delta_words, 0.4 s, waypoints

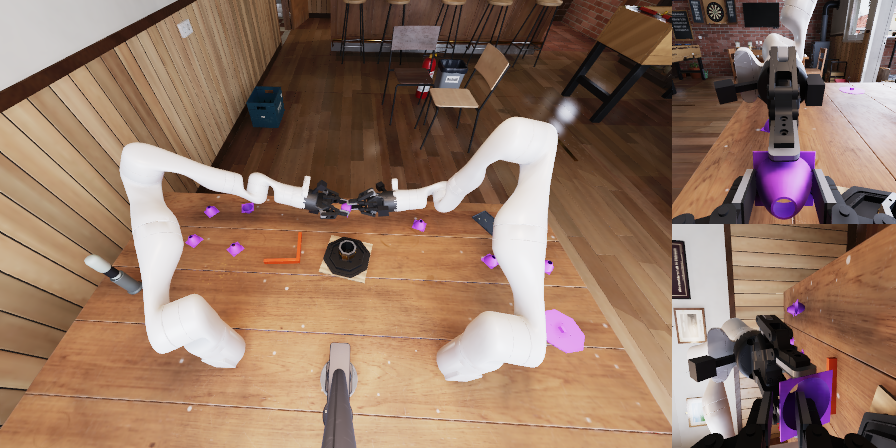R 67 663 610, -98 18 4, 18 98 -1, 19. L 26 679 612, 96 26 -5, -5 0 -100, 45. Camera 819, 0 79 62, 100 0 0

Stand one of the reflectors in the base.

R right 0 close 19 L right 0 close 5
